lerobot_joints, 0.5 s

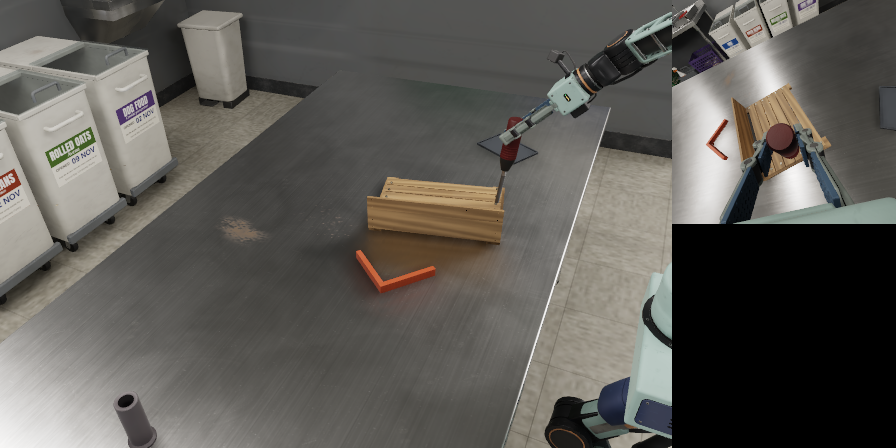R joints 95 37 38 99 33 42 -85, 424 -435 215, 70 10 -71, 0 -99 -15, 36. Torso joints 306. Base. Camera 194 787 859, 41 -69 -59, -88 -46 -6
{"j1.pos": 95.4, "j2.pos": 36.6, "j3.pos": 38.4, "j4.pos": 99.0, "j5.pos": 32.7, "j6.pos": 41.5, "j7.pos": -84.9, "grip.pos": 26, "t1.pos": 306.5, "forward.pos": 0.0, "left.pos": 0.0, "turn_left.pos": 0.0}

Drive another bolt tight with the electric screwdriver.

{"j1.pos": 91.6, "j2.pos": 29.1, "j3.pos": 38.8, "j4.pos": 106.4, "j5.pos": 31.3, "j6.pos": 32.8, "j7.pos": -83.9, "grip.pos": 0, "t1.pos": 306.6, "forward.pos": 0.0, "left.pos": 0.0, "turn_left.pos": 0.0}
